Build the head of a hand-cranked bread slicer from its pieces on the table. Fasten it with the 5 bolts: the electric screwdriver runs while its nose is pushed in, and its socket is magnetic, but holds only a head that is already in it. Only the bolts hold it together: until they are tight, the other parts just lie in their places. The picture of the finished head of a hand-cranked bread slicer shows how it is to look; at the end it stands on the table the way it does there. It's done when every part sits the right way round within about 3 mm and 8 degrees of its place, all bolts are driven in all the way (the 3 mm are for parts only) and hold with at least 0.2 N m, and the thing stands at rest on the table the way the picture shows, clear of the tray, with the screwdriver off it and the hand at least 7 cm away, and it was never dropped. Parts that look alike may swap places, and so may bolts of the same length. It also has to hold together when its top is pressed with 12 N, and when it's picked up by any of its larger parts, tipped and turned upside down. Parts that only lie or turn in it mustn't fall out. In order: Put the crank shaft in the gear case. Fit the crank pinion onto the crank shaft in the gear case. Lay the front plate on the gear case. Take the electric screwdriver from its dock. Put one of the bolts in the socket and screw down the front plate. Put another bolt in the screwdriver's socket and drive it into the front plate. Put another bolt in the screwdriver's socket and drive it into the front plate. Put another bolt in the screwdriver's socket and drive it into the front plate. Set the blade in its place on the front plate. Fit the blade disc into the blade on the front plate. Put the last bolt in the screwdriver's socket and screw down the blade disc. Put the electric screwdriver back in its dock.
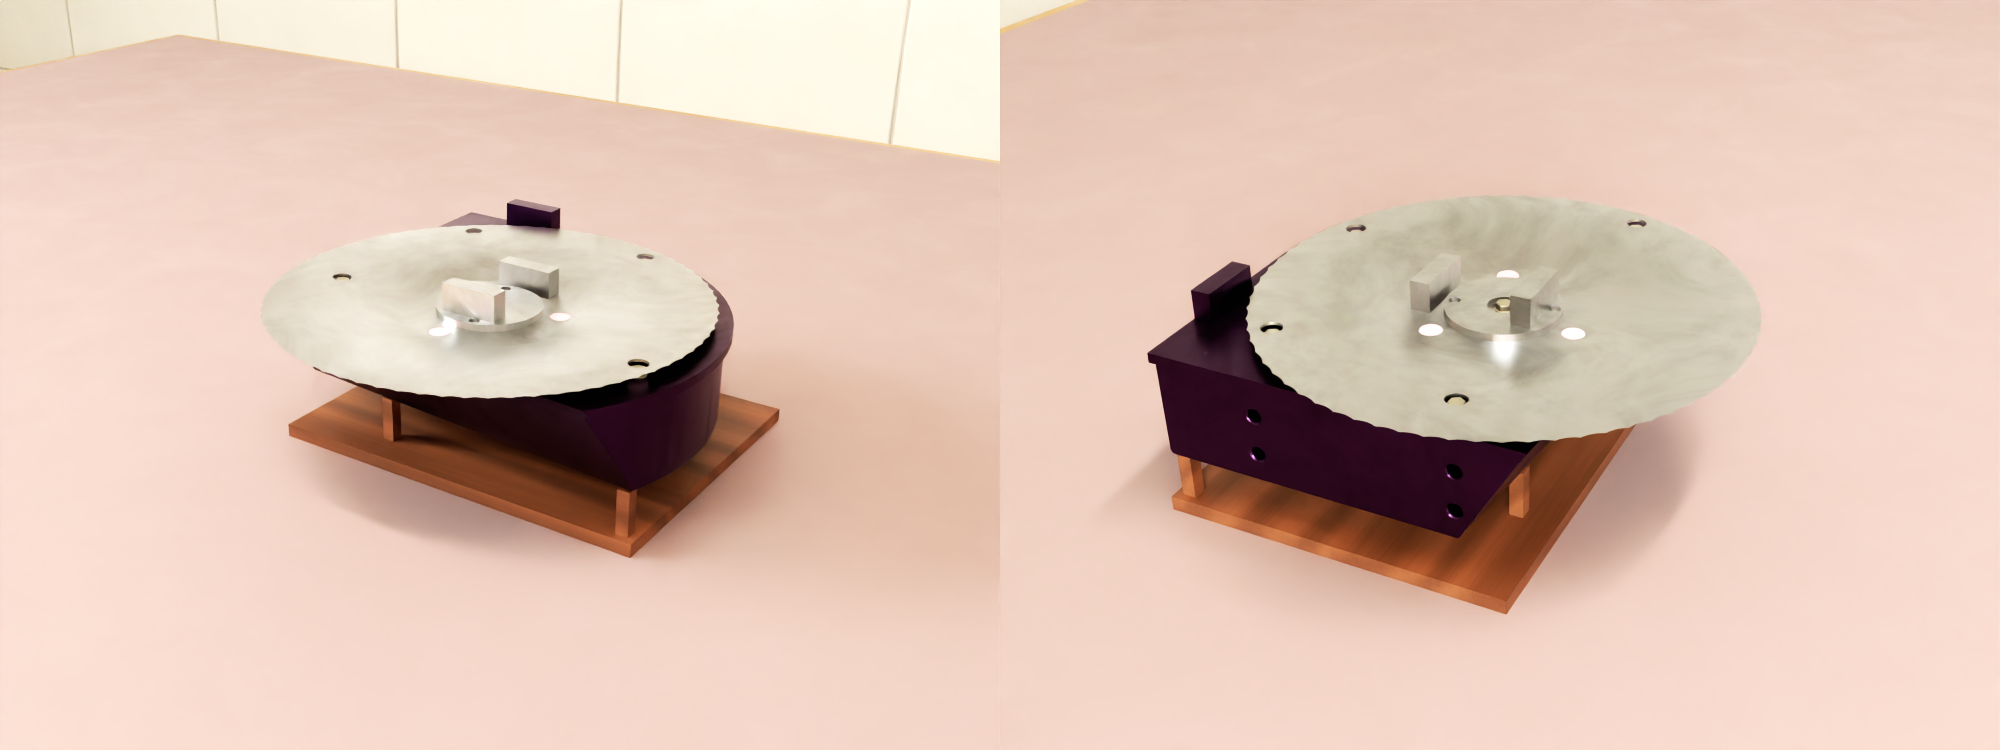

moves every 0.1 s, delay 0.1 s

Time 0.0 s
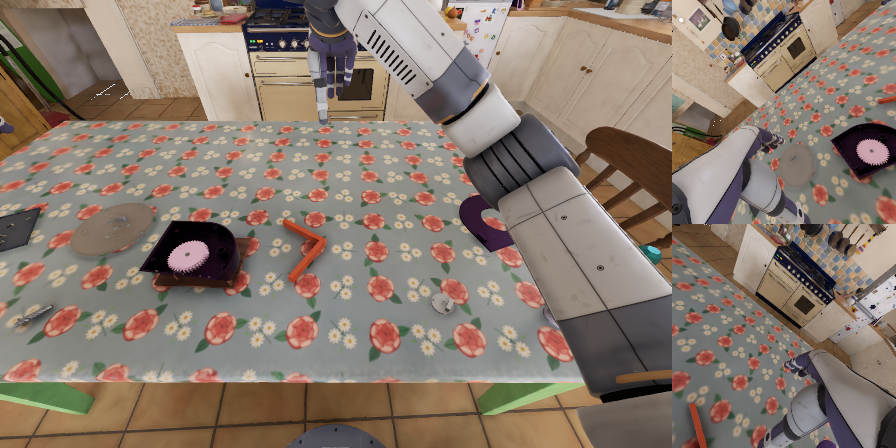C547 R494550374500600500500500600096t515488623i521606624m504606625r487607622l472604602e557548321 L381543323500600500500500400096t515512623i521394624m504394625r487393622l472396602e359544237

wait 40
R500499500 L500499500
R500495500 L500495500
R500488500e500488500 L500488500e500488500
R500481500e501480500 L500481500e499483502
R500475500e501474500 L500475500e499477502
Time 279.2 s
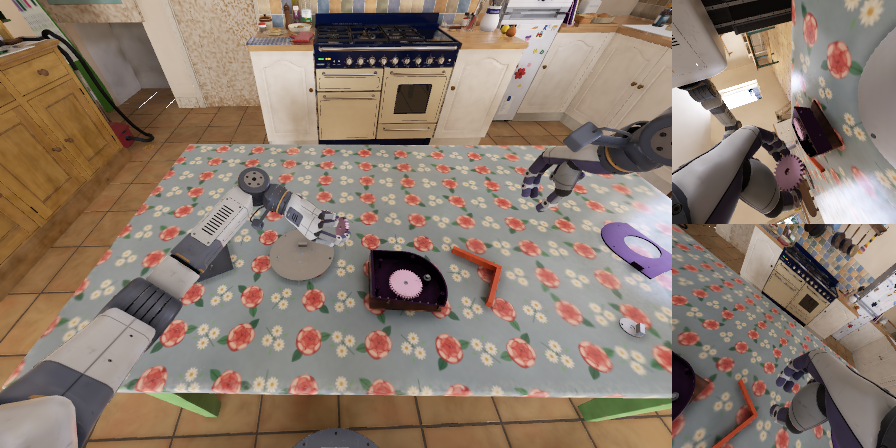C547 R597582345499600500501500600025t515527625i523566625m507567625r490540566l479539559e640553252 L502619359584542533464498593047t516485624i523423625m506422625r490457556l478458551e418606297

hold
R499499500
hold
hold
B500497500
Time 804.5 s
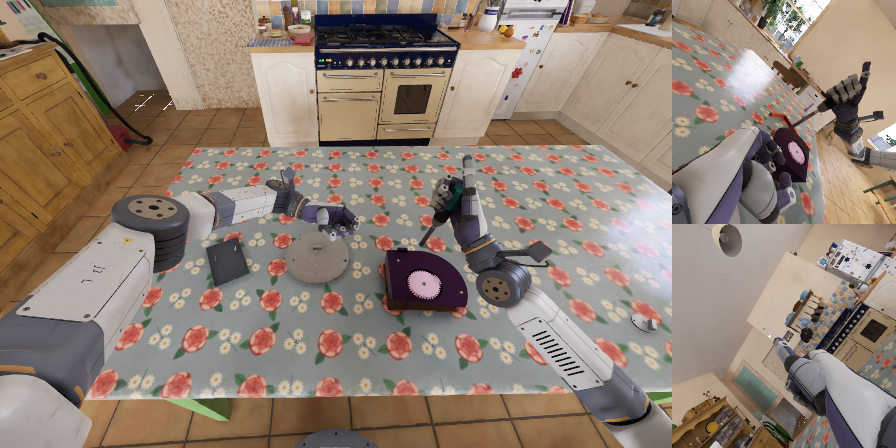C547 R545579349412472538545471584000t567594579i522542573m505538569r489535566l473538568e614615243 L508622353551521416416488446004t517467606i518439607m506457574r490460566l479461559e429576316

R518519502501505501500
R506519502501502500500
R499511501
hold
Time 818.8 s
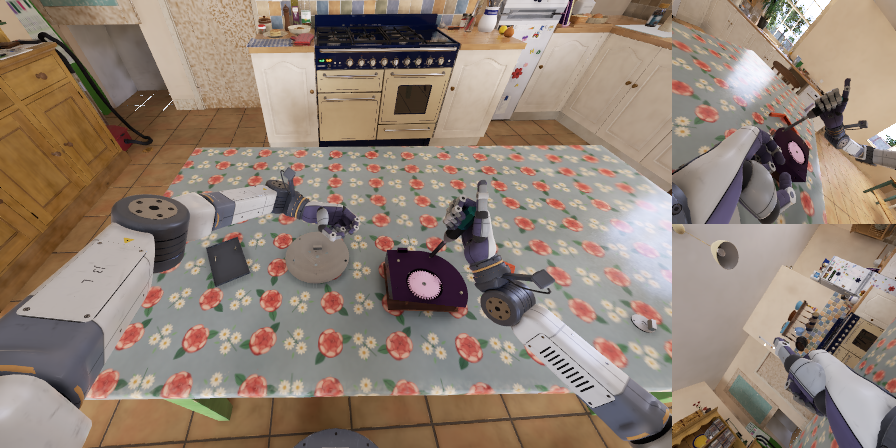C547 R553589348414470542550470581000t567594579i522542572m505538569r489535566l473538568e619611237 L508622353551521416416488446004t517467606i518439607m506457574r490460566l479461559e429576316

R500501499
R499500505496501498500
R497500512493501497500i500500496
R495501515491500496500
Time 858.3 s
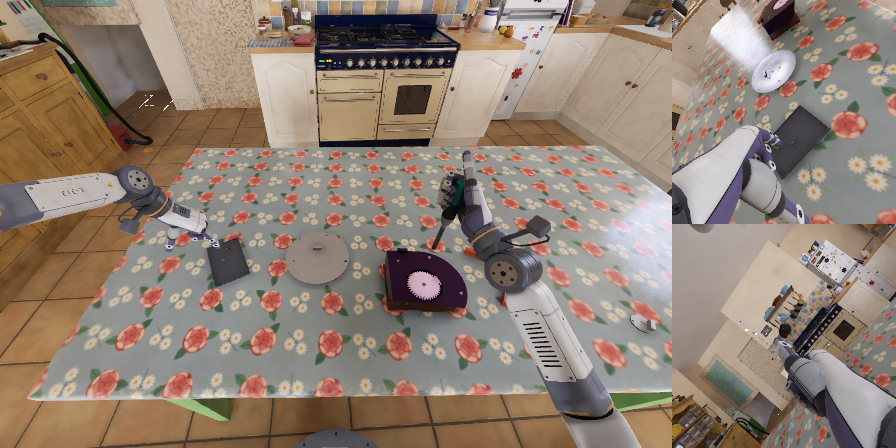C547 R549583359413487547549482585000t568594579i522541571m505537568r489534566l473537567e600626243 L403640360477597493407476473072t515512623i515395623m506456576r490460566l479461559e377551288

hold
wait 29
L502500501500500499500
L511499505503498496500
L523499510506496492500
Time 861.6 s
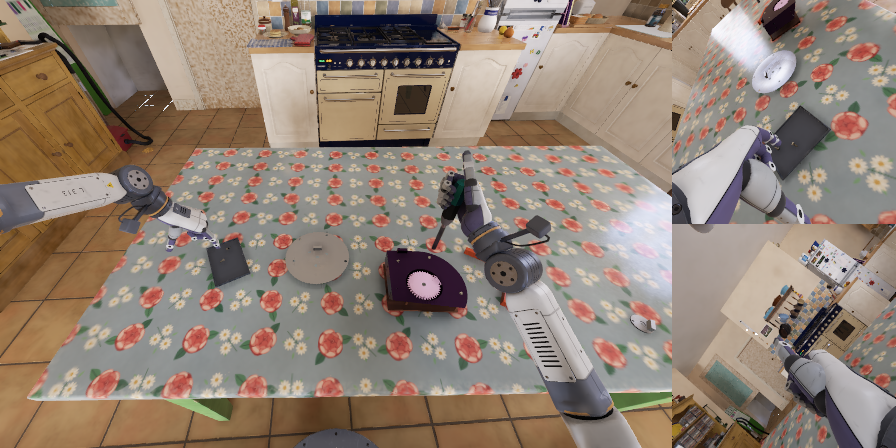C547 R549583359413487547549482585000t568594579i522541571m505537568r489534566l473537567e600626243 L403640360478597494407477472072t515512623i515395623m506457574r490460566l479461559e377551288

L534501516510494488500
L540501520512492486500
L543498522513490484500
L544493524513487482500
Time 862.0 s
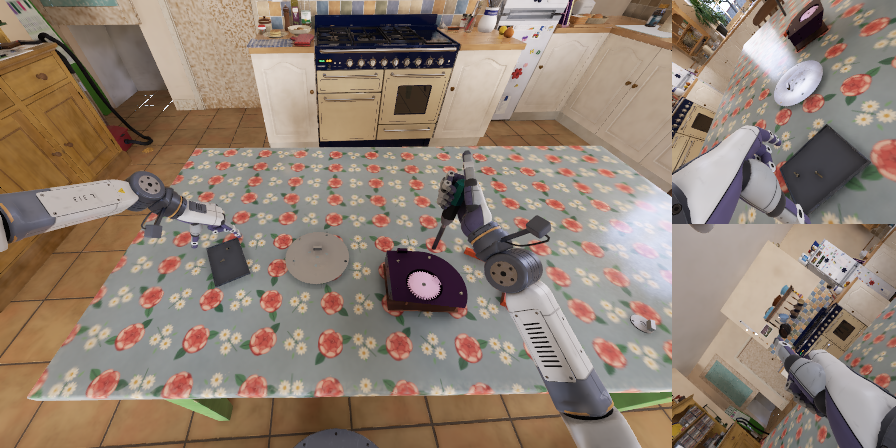C547 R549583359413487547549482585000t568594579i522541571m505537568r489534566l473537567e600626243 L419640368496600507408498461072t515512623i515395623m506457574r490460566l479461560e377555288

L541489525513485481500
L538487525513482480500t500493501i500512502
L532485525512478479500t500488501i500519496
L525485524511474480500t500486501i500517494
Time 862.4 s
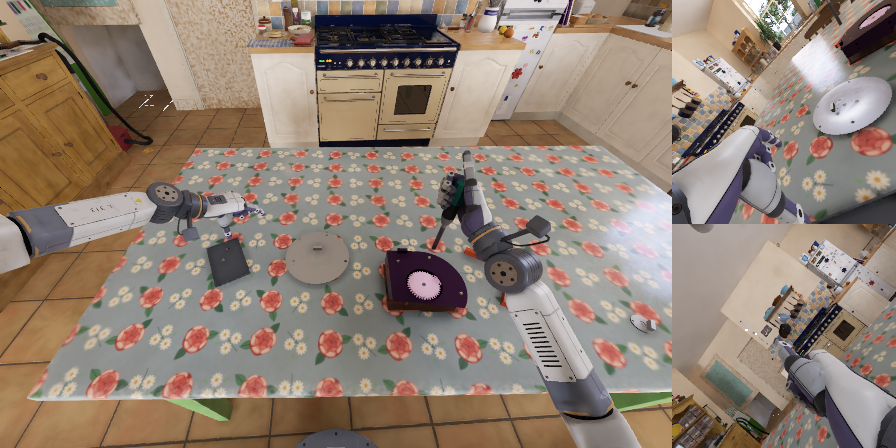C547 R549583359413487547549483585000t568594579i522541571m505537568r489534566l473537567e600626243 L436636379519595526423530444065t515509624i515401625m506457574r490460566l479461560e377562288

L515485522508472481500t500489497i500507495
L506487519505470482500t500489491i500507489
L497492515502469483500t501487483i500505492
L491497508499468485500i501510490
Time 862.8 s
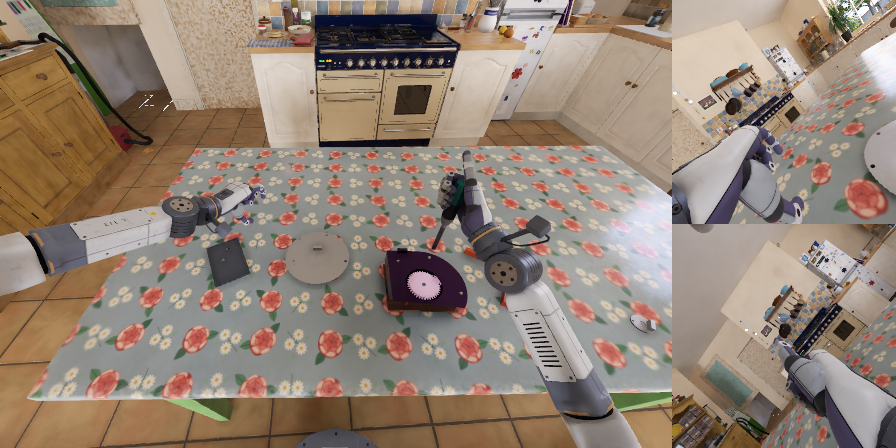C547 R549583359413487547549482585000t568594579i522541571m505537568r489534566l473537567e600626243 L442629389528585545463552423039t515492619i515418615m506457574r490460566l479461560e377569286

L484501501495468487500t501489490i502511495
L480506494492469488500t501489496i502511497
L476513487488469490500t501489499i502511500
L475520480485470492500t501491500i501507500
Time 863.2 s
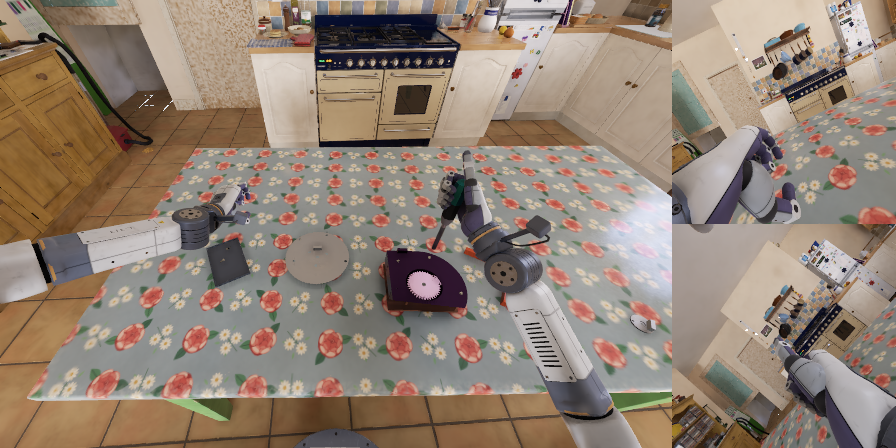C547 R549583359413487547549482585000t568594579i522541571m505537568r489534566l473537567e600626243 L435631389522584549511548413019t517478606i517430608m506457574r490460566l479461560e377571285

L474522471482472494500t500494500i500505500e496494498
L475523463480475495500t500496500i500504500
L478522459480478496500t500500499i500503499
L482521458480481496500t500496497i502511495m500500498r500500498l500500498e495495494
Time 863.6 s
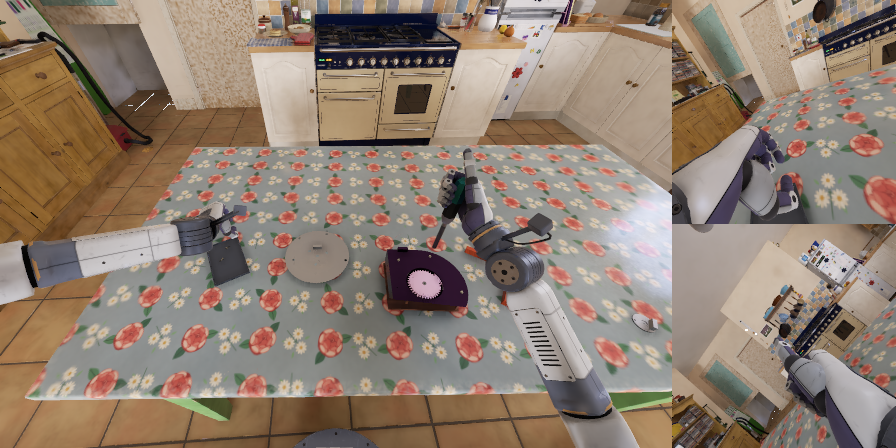C547 R549582359413487547549483585000t568594579i522541571m505537568r489534566l473537567e600627243 L424639375514593533549522416008t517470607i518437608m506457574r490460566l479461560e375568284

L486521461481484497500t501487493i503517490m500500497r500500497
L490520468485488498500t502483492i504518490m500500497l501500497
L495521481491493499500t502488495i501508496m500500497r500500497l501499497
L498519493496498500500t500505504i497489506m500500503r500500502l500500502
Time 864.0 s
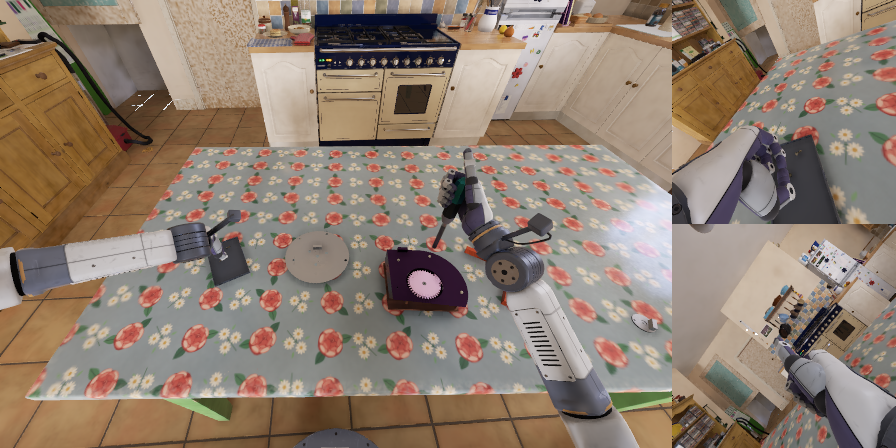C547 R549582359413487547549482585000t568594579i522541571m505536568r489534566l473537567e600627243 L418648359513598513567501426000t518462602i521450602m506457571r490460563l479461557e374568281

L500512499m500500502r500500502l500500502
Lr500499503
Li499496502m500499502r500500502l500500501
Lt500501501l500500501
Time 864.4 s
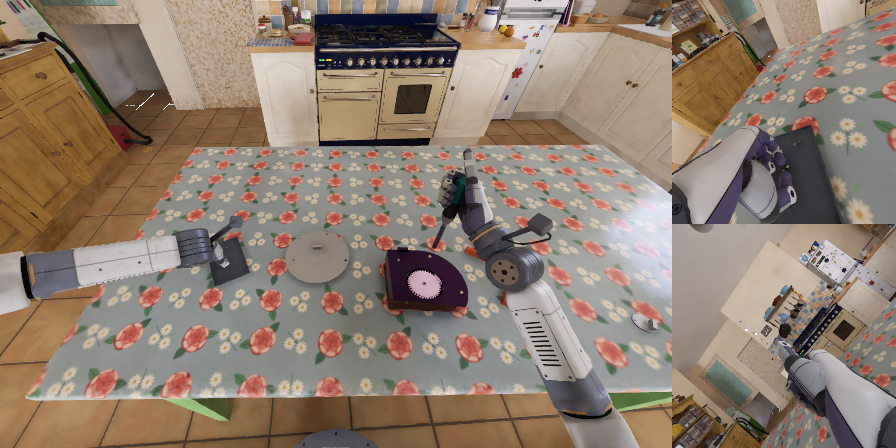C547 R549582359413487547549483585000t568594579i522541571m505536568r489534566l473537567e600627243 L418653358513598511567499426004t518467606i518439607m506457573r490459565l479461559e374570282

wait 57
L500501500
L496504501
L492507502
L491509502
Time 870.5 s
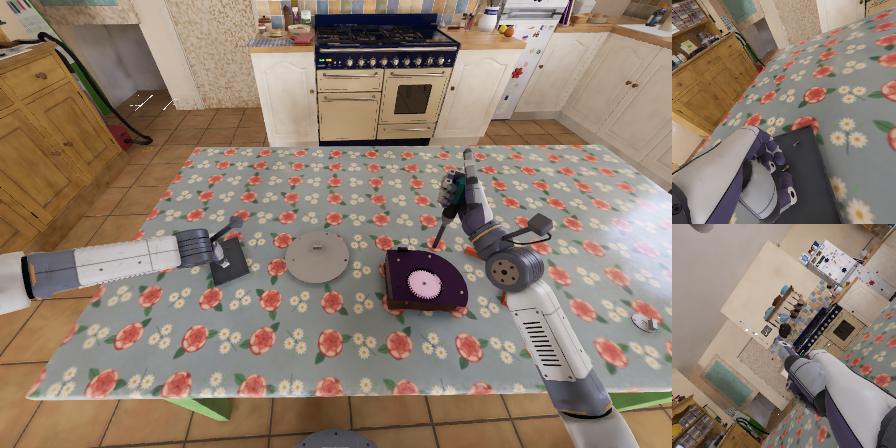C547 R549582359413487547549482585000t568594579i522541571m505536568r489534566l473537567e600627243 L418653359513598511567499426005t518467606i518438608m506456574r490460566l479461559e374570282

L493510502
L497509501e502501502
L499507500
L500504500
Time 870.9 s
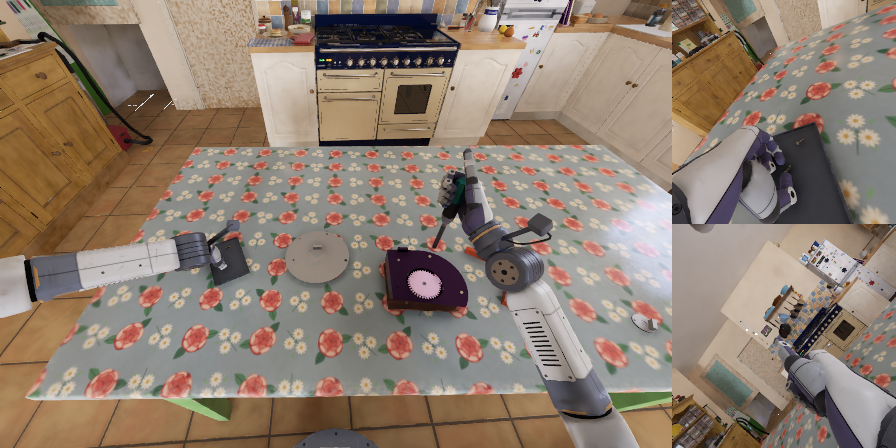C547 R549582359413487547549482585000t568594579i522541571m505536568r489534566l473537567e600627243 L415657359513598511567499426005t518467606i518438608m506456574r490460566l479461559e375571282

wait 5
L500501499
L500502499
L500503499i500501500
hold
L500504500i500501500
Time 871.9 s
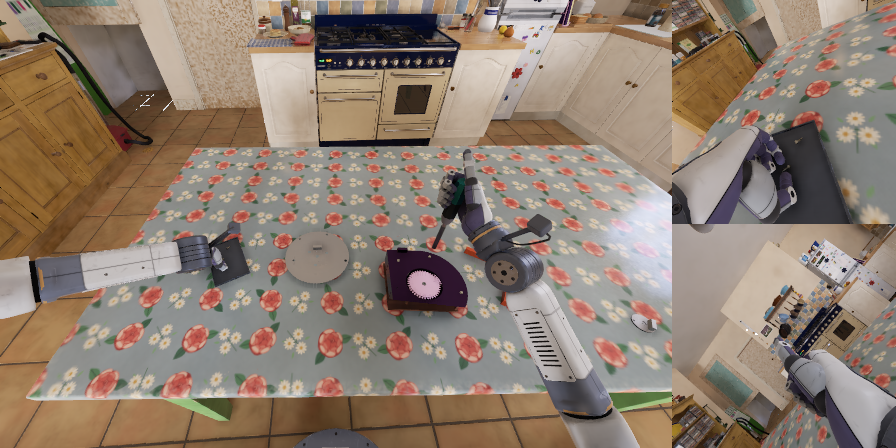C547 R549582359413487547549482585000t568594579i522541571m505536568r489534566l473537567e600626243 L415659360513598512567500426004t518467606i518439608m506456574r490460566l479461559e375572282

hold
Lt500499500i500501500
Lt500496499i501503499m500500498r500500498l500500499
Lt500494498i501505498m500500497r500500497l501500497
Lm500500497
Li500503499m500500497r500500497
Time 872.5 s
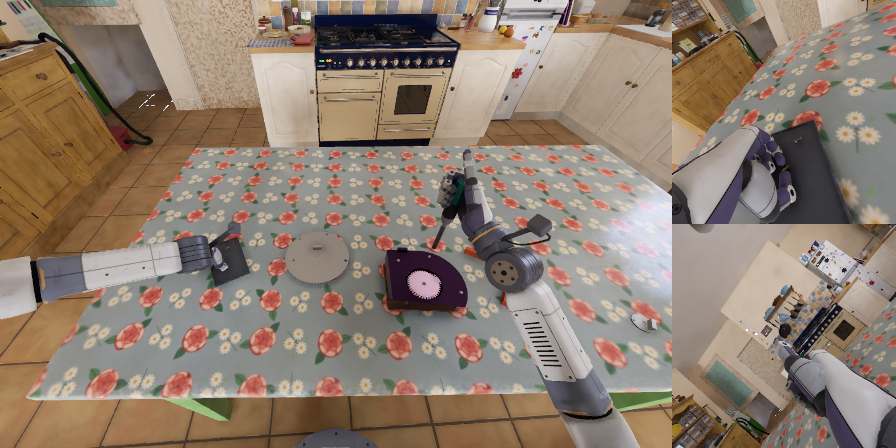C547 R549582359413487547549482585000t568594579i522541571m505536568r489534566l473537567e600626243 L415659360513598512567500426000t518464605i519442606m506456573r490460565l479461558e375572282

Li500502500m500500497r500500497l501500498
Lt500499500i500502500m500500497l500500498
L499503500t500498500m500500497r500500497l500500498
Li500502500m500500497l500500498
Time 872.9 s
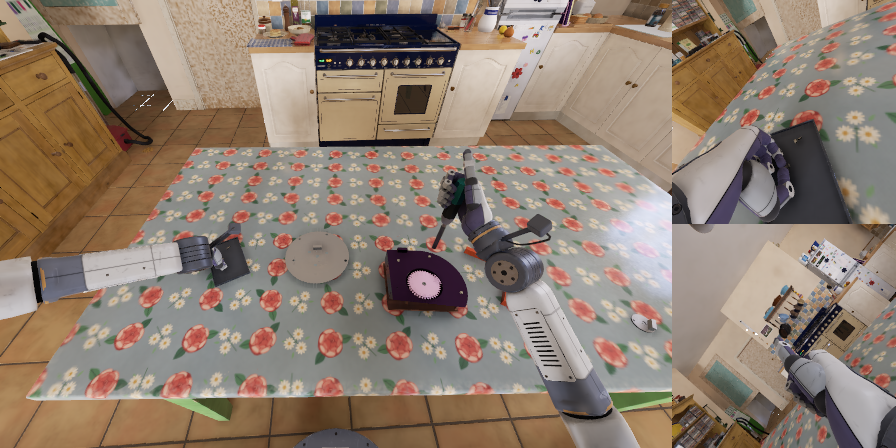C547 R549582359413487547549482585000t568594579i522541571m505536568r489534566l473537567e600626243 L415659360513598511567500426000t518460603i519445605m506456568r491460561l479461555e375572282

L500503499t500498500m500500497r499500497l500499498
Li500502500m500500497l500499498
L500504499t500498500m500500497r500499498
Lm500499498l500499499
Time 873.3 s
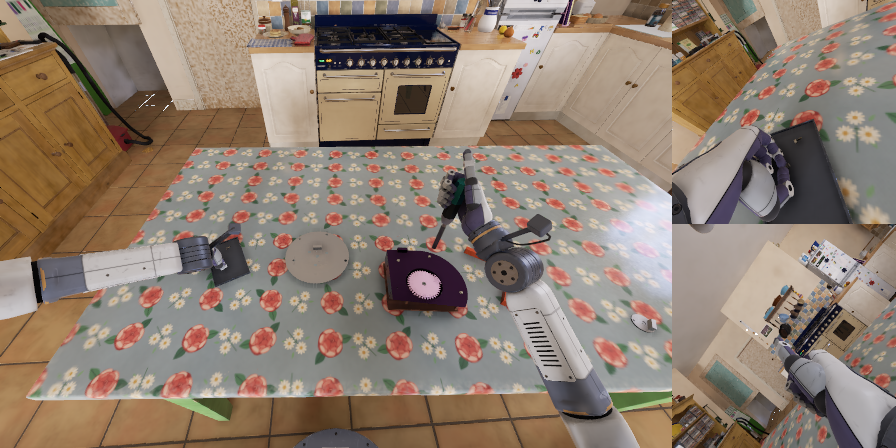C547 R549582359413487547549482585000t568594579i522541571m505536568r489534566l473537567e600626243 L415659360513598512567500426000t518460604i519446605m506456565r490460558l479460552e375572282

Li500503500l500499499
Lt500498500m500499499r499499499
Ll500499499
Lt500497500r499499499
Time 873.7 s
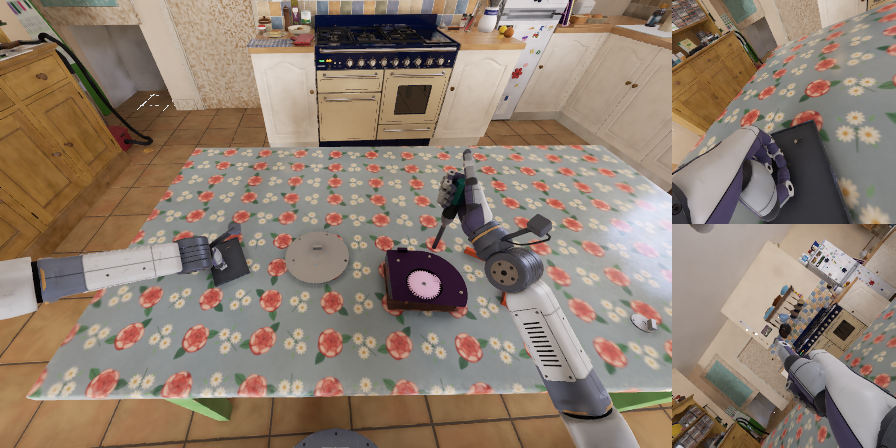C547 R549582359413487547549482585000t568594579i522541571m505536568r489534566l473537567e600626243 L415659360513598512567500426000t518460604i519446605m506455563r490459557l478459551e375572282

Lr500498499
hold
Lt500499500i500501500m500500501r500499501l501500501e501559466
L499503500m500501503r500500502l501501502
